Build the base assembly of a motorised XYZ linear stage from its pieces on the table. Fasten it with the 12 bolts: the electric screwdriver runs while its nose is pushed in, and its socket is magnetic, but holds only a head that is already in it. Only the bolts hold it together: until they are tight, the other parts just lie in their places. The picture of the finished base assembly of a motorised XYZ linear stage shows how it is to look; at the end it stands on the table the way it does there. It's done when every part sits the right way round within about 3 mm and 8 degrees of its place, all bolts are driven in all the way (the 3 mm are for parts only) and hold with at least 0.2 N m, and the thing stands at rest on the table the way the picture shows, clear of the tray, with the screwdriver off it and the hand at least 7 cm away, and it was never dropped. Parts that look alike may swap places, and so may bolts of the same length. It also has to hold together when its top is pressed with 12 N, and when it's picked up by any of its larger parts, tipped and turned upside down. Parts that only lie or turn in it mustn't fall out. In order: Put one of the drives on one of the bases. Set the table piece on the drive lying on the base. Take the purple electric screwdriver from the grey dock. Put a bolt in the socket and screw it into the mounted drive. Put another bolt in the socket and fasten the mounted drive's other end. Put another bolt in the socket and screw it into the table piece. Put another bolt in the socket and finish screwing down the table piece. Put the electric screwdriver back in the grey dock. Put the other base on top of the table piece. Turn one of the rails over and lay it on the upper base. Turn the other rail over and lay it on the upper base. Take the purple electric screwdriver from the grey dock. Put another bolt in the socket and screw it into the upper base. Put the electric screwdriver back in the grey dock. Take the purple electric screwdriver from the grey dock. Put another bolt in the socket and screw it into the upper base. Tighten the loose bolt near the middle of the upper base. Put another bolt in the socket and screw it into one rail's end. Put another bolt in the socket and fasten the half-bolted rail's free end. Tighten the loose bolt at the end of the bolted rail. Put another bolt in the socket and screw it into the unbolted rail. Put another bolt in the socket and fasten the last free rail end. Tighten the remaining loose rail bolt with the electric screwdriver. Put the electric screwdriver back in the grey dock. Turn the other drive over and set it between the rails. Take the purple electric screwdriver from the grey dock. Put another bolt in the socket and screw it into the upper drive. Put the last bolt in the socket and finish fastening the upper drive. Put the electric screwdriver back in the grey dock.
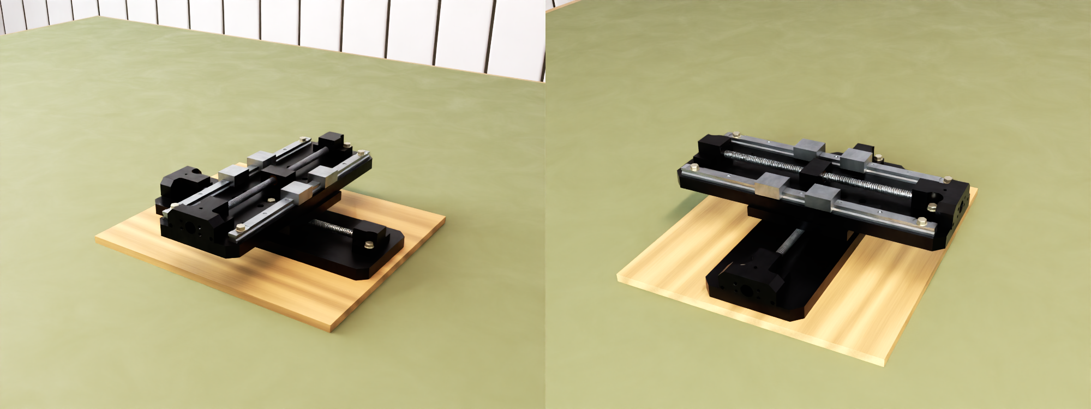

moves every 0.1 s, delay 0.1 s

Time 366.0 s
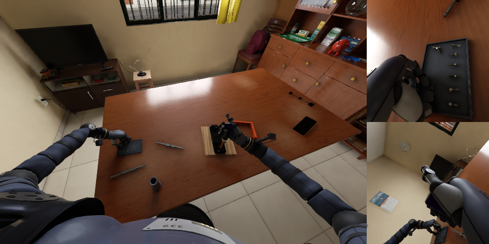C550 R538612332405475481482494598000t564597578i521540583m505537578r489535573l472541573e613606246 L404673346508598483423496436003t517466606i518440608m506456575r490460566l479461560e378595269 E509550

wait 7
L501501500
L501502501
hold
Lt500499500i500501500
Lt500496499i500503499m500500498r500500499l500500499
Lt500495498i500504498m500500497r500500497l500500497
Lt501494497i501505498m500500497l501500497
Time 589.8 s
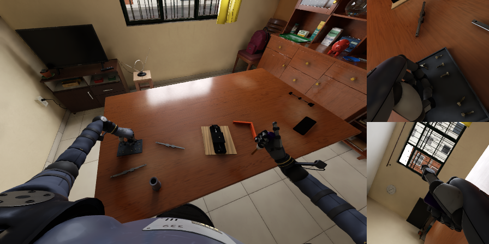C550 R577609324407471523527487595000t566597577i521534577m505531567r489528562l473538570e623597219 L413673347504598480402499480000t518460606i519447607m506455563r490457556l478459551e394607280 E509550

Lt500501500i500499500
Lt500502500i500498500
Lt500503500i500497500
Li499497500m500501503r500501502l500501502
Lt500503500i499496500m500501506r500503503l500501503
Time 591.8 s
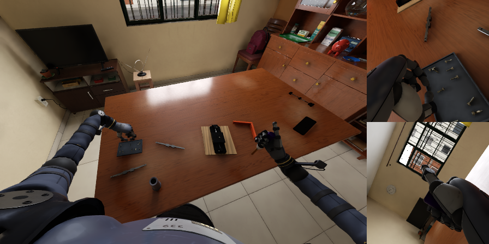C550 R577609324407471523527487595000t566597577i521534577m505531567r489528562l473538570e623597219 L412666350503598480402499480003t518466607i518440608m506456574r490460566l479461560e393604282 E509550

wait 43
L500500500500501500500t500499500
L500500500501502501500
L501501500501503501500
L500501500500503500500
hold
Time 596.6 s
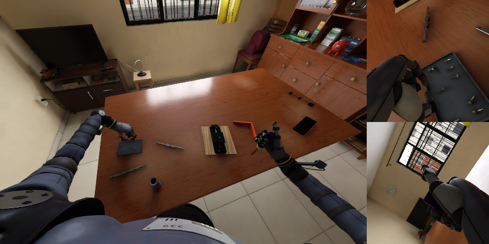C550 R577609324407471523527487595000t566597577i521534577m505531567r489528562l473538570e623597219 L413666351502598481401499483002t518466607i518440608m506456574r490460566l479461560e394604283 E509550

L500500500
hold
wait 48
L500501498
L501507494
L501513490500501500500
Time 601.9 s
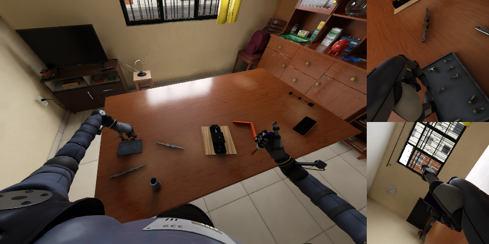C550 R577609324407471523527487595000t566597577i521534577m505531567r489528562l473538570e623597219 L413666351502598481401499484002t518465607i518440608m506456574r490460566l479461560e394604283 E509550

L501514491
L501511495
L501509497
L500508499
hold
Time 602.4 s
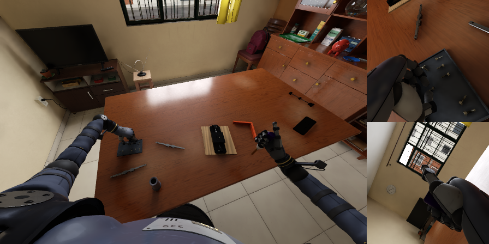C550 R577609324407471523527487595000t566597577i521534577m505531567r489528562l473538570e623597219 L413672347502598481401499484002t518465607i518440608m506456574r490460566l479461560e395606281 E509550

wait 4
Li499500500
hold
hold
hold
Li500501499
hold
Lt500501500
hold
Li500500501
hold
hold
L500501500
hold
L500501501
L500502501t500499500i500501500
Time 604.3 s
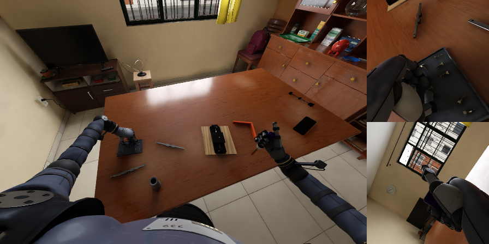C550 R577609324407471523527487595000t566597577i521534577m505531567r489528562l473538570e623597219 L413674347502598481401499484003t518466606i518441608m506456574r490460566l479461560e395606282 E509550

L500502500t500498499i500502499
Lt500496498i500504498m500500498r500499498l500500498
Lt500494497i501506497m500500497r500500497
Lm500500497r500500497l501500497
Lm500500497r500500497
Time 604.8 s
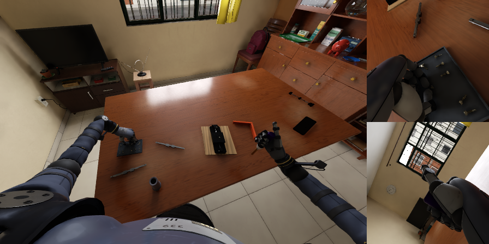C550 R577609324407471523527487595000t566597577i521534577m505531567r489528562l473538570e623597219 L413674347502598481401499484000t518462604i519445606m507456572r490460564l479461558e396607282 E509550

Lt500498500i500502500m500500497r500500497l501499497
L500501500m500500497r500500497
Lt500497499i500503499m500500497r500500497l500500498
Lt501496499i501503499m500500497r500499497l500500498
Lm500500497l500500498
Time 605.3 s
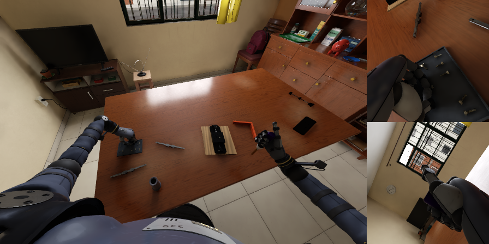C550 R577609324407471523527487595000t566597577i521534577m505531567r489528562l473538570e623597219 L413674348502598481401499484000t518460604i519447606m507456567r490460560l479460554e396607282 E509550

Li501504499m500500497r500499498l500499498
Lt500496499m500499498r500499498
L500501499m500499498l500499499
Lr499499499l500499499
R499499500 L499501499r499499499
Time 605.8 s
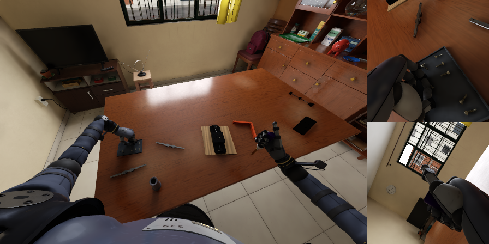C550 R577609324407471523527487595000t566597577i521534577m505531567r489528562l473538570e623597219 L413674348502598481401499484000t518460605i520447607m507455563r490458557l479459552e396607282 E509550

hold
Lr500499499
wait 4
Le507507499
hold
L500498499
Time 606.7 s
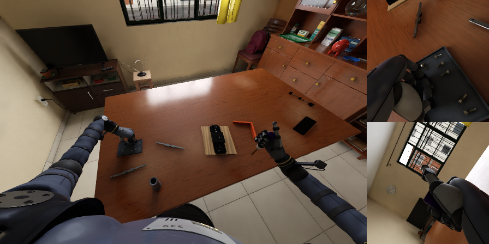C550 R577609324407471523527487595000t566597577i521534577m505531567r489528562l473538570e623597219 L413674348502598481401499484000t518460605i520447607m507455563r490457556l478458551e397607282 E509550

L500495500
L499491500t501495498i501505497
L500489500
L500491499i500505497
L499494500
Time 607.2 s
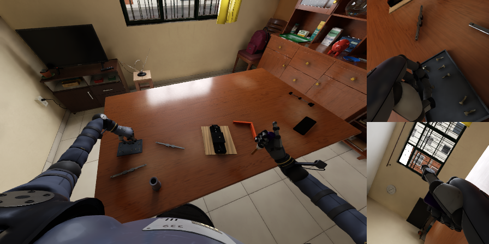C550 R577609324407471523527487595000t566597577i521534577m505531567r489528562l473538570e623597219 L413670347502598481401499485000t518459605i520447607m507455563r490457556l478458551e396608281 E509550

L499497500
hold
L500500500
hold
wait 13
R497499499 L500497500
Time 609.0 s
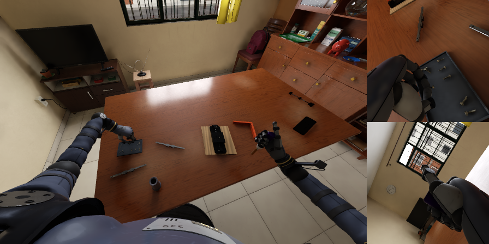C550 R577609324407471523527487595000t566597577i521534577m505531567r489528562l473538570e623597219 L413669347502598481401499484000t518459605i519447607m507455563r490457556l478458551e395607281 E509550

R492499498501498500500 L500493500
R484499495503494500500 L503490498498499500500
R476499493505491500500 L507490496496497499500
R469500492506490500500 L510489494495496499500
R464500491506488500500 L512489493493494499500t500496498
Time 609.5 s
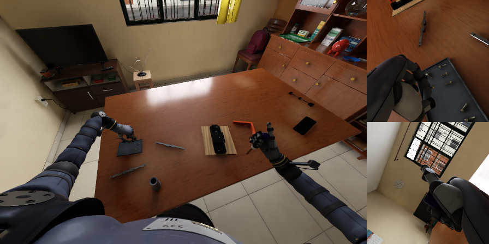C550 R570608322406470514520484597000t566597577i521534577m505531567r489528562l473538570e622599221 L415665347503598478402499483000t518459605i519447607m507455562r490457556l478458551e395607280 E509550

R462499491507487500500 L515488493492493498500
R463499492507487500500 L517487492491492497500
R463499492507487500500m500502494 L518487491491492497500
R462498491507487501500 L518488491491492497500
R462498491507486501500 L517491491491492497500
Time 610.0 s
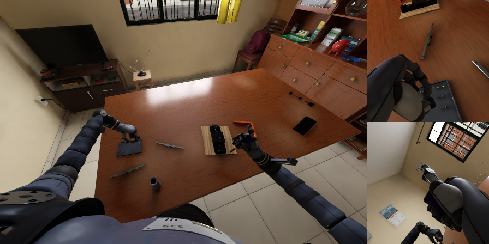C550 R550608316406468489498472596000t566597577i521534577m505531567r489528561l473538570e617605229 L423659342510593465405499470000t518459605i519447607m507455562r490457556l478458551e395609277 E509550

R462499491507486502500 L517493491491492497500
R462499491507487502500 L517495491491492496500
R461499491506487502500 L517497491491492496500
R461499491506487502500r500502495 L517498490491492496500
R460499490506487503500e475515521 L518498491492492496500
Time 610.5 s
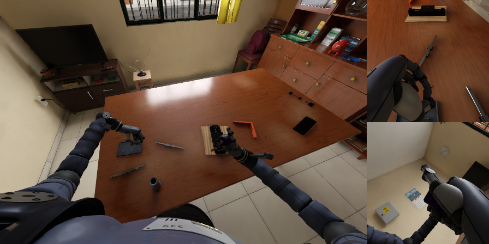C550 R528608310415467459474459587000t566597577i521534577m505530567r489528561l473538570e608612240 L434655336523584451411498455000t518459605i519447607m507455562r490457556l478458551e396612274 E509550

R461499490506487503500m500502494 L517500490492492496500
R461499490506487504500 L517501490492492495500
R461499491506488504500 L517501490492492495500
R460498491506488504500 L517500491492492494500
R461498491506487504500 L516501490492492494500
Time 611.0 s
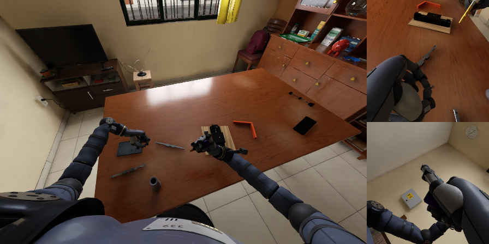C550 R507608303430466437459448574000t566597577i521534577m505530567r489528561l473538570e594619252 L444654331537574444418498443000t518459605i519447607m507455562r490457556l478458551e399616269 E509550

R461498491505487505500 L516501490493492494500
R461499491505487505500m500502494 L517500489493492494500
R461499490505487505500 L517500489493492494500i501506496
R466501491505489504500 L517500490493492494500
R474505493504492503500 L517501490493492494500
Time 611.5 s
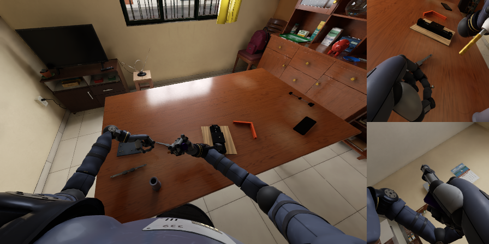C550 R487607298451466420448437558000t566597577i521534577m505530567r489528561l473538570e574622265 L453654326554561442427498431000t518459605i519447607m507455562r490457556l478458551e402620261 E509550

R485509496502495502500 L518501490493492493500
R495510498 L518500491494492493500
R500508499501500500500 L516500491494493494500
R501505499 L515500492495493495500
L512500492496494495500
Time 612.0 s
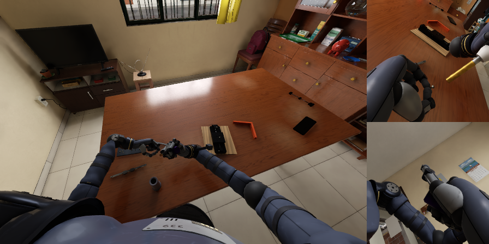C550 R482612296457467416446435553000t566597577i521534577m505530567r489528561l473538570e564621269 L463654321568547444438497422000t518459605i519447607m507455562r490457556l478458551e407625253 E509550

L508500493497495496500
L506500495498497497500
R500500500501500500500 L504500497498498498500
hold
L501500500
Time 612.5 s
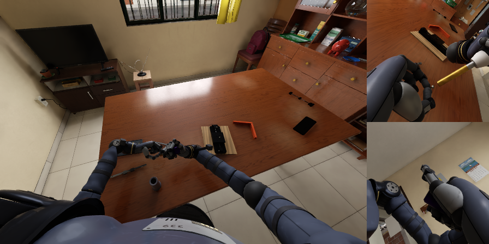C550 R482612296457467416446435553000t566597577i521534577m505530567r489528561l473538570e563621269 L467654319574540447443497418000t518459605i519447607m507455562r490457556l478458551e410626247 E509550

hold
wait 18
L500500499501499499500
L499500499502497499500
L500499499504494498500
L500499500505493498500
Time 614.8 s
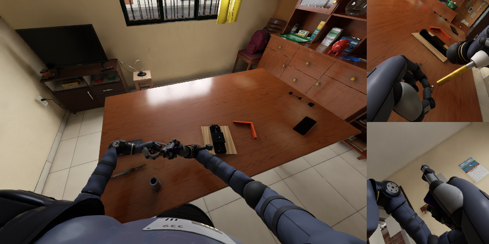C550 R482612296457467416446435553000t566597577i521534577m505530567r489528561l473538570e563621269 L467654319577540450446499416000t518459605i519447607m507455562r490457556l478458551e410627246 E509550

L500500499505492497500
L500500499505490497500
L500500499506490496500
L499500499506490496500
L499500499507489496500
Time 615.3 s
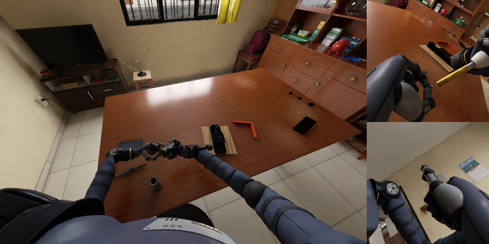C550 R482612296457467416446435553000t566597577i521534577m505530567r489528561l473538570e563621269 L467654319586540468460511409000t518460605i519447607m507455562r490457556l478458551e415628236 E509550

L500500499507489497500
L500500499506489497500
L500499499506490496500e509499482
L500500498506490496500e503497484
L500501499506490496500e501496485
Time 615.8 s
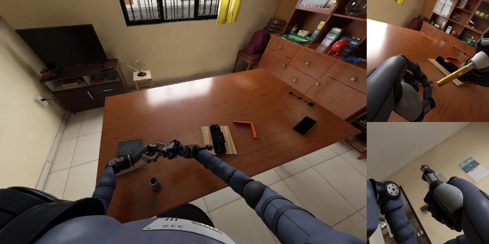C550 R482612296457467416446435553000t566597577i521534577m505530567r489528561l473538570e563621269 L467653320592537490480524405000t518460605i519447607m507455562r490457556l478458551e422629226 E509550

L500501499506491497500e502497486
L500500498505491497500e503497487
L500499498505491497500e503497488
L501500499505492497500e504497490
L501500500504493497500
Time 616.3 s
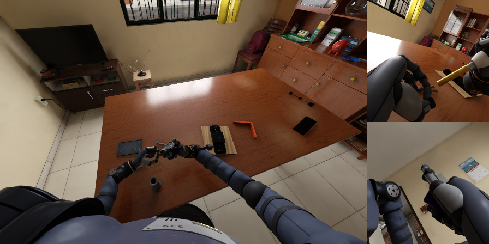C550 R482612296457467416446435553000t566597577i521534577m505530567r489528561l473538570e563621269 L467653320594532510498534406000t518460605i519447607m507455562r490457556l478458551e423627219 E509550

L500501500504494498500e507499493
L500500499503495499500
L501500499502497499500e501499496
L500500500501498499500
L500500500
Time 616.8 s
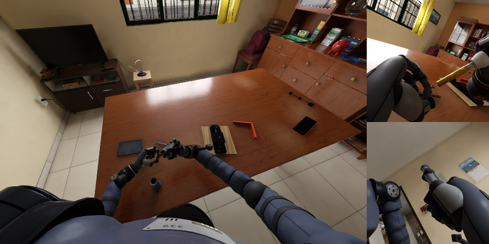C550 R482612296457467416446435553000t566597577i521534577m505530567r489528561l473538570e563621269 L467653320594528520507540408000t518460605i519447607m507455562r490457556l478458551e426626215 E509550

hold
hold
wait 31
Lt499496499
hold
hold
